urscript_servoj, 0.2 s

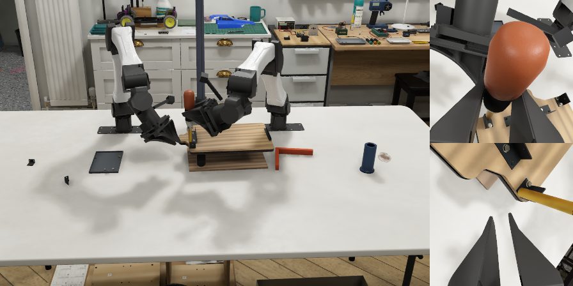R joints 17 9 108 38 62 47, 382 -91 106, 22 56 -80, 33 73 60, 16. L joints 26 37 66 70 27 102, 394 -52 213, -33 -83 -45, -94 35 5, 29. Camera 1876 -40 835, -90 5 -44, 5 100 0
servoj([0.2892, 0.1592, 1.8782, 0.6715, 1.0817, 0.8159]) # right
rq_move(199) # right
servoj([0.4505, 0.6388, 1.1455, 1.2230, 0.4689, 1.7786]) # left
rq_move(155) # left

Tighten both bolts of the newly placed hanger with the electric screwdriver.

rq_move(190) # left
